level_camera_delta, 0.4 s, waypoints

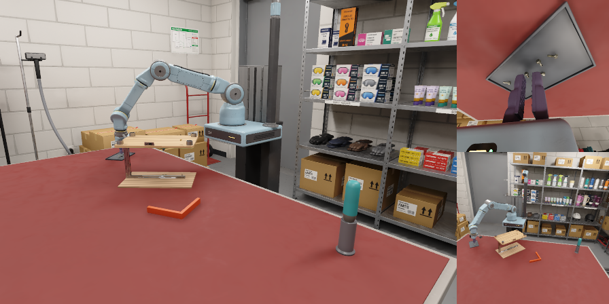R -581 418 1572, -5 100 4, -63 0 -77, 11. Base. Camera 450, 0 26 97, 100 -1 0

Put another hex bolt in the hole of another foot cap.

R505508505500498500499 B500500500
